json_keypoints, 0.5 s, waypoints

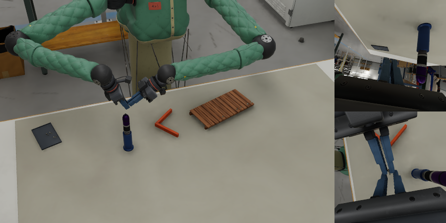R 657 -327 165, 0 43 -90, 100 0 0, 16. L 657 -304 173, 0 -82 -58, 100 0 0, 5. Base. Camera 1988 -552 1357, -70 22 -68, 29 96 1
{"right": {"points": [657.5, -379.2, 273.3, 639.2, -327.4, 165.1, 675.4, -327.5, 165.0]}, "left": {"points": [657.3, -206.3, 242.3, 669.4, -304.2, 172.8, 644.3, -304.2, 172.9]}, "base": [0.0, 0.0, 0.000]}

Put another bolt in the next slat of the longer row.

{"right": {"points": [656.1, -388.1, 281.6, 641.2, -335.7, 173.7, 670.7, -337.6, 172.7]}, "left": {"points": [658.5, -194.4, 250.2, 667.9, -291.0, 178.8, 647.5, -291.3, 179.4]}, "base": [0.0, -0.1, 0.000]}
